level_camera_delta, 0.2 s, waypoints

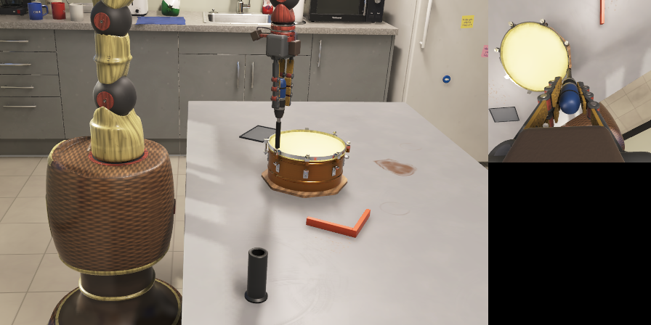R 110 422 1459, 1 100 0, -51 0 -86, 30. Base. Camera 694, 1 39 92, 100 -3 0

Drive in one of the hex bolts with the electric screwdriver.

R500499500500500500470
